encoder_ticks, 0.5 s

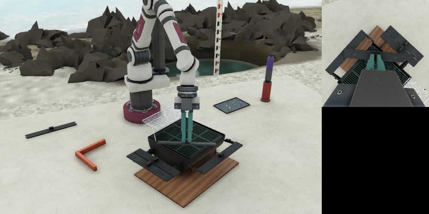R joints -11 27 106 -32 36 44, 463 42 149, 34 -13 -93, -42 -91 -2, 7. Camera 1349 -300 773, -85 24 -47, 29 96 -3
1922,2355,3253,1688,2457,2551,7

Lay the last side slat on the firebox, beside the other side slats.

2041,2419,3151,1771,2650,2633,0
